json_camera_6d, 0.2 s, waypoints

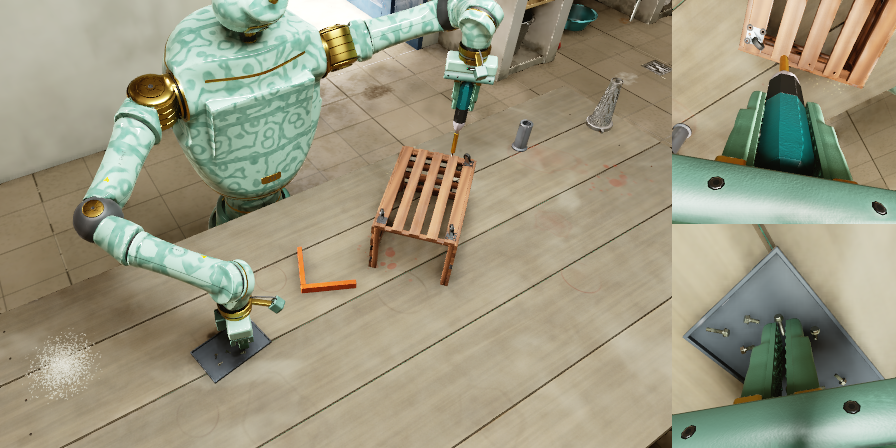R -202 255 1175, 0 70 72, 25 69 -68, 6. L 303 -286 1287, -1 69 72, -97 -17 15, 29. Base. Camera 1038, 1 -70 -72
{"right": {"position": [-0.202, 0.255, 1.175], "rotation": [0.968, -0.177, 0.178, 0.251, 0.693, -0.676], "gripper": 0.006}, "left": {"position": [0.303, -0.286, 1.287], "rotation": [-0.229, 0.704, -0.673, -0.973, -0.172, 0.151], "gripper": 0.029}, "base": [0.000, 0.000, 0.000]}

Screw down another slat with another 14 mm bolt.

{"right": {"position": [-0.202, 0.256, 1.176], "rotation": [0.968, -0.176, 0.179, 0.251, 0.693, -0.676], "gripper": 0.008}, "left": {"position": [0.302, -0.286, 1.288], "rotation": [-0.228, 0.704, -0.673, -0.974, -0.172, 0.150], "gripper": 0.000}, "base": [0.000, 0.000, 0.000]}
